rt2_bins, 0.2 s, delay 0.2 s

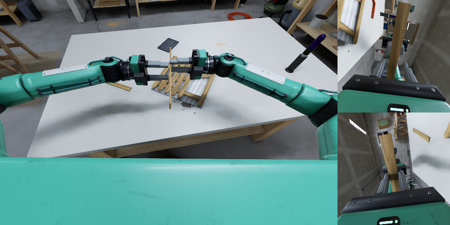R 558 -12 229, -1 100 0, 0 0 -100, 26. L 522 17 230, -1 -100 0, -1 0 100, 50. Base. Camera 124 1 584, 52 0 -86, 1 -100 0

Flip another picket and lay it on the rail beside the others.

0 137 114 118 107 135 127 200 125 159 128 128 117 128 139 128 128 128
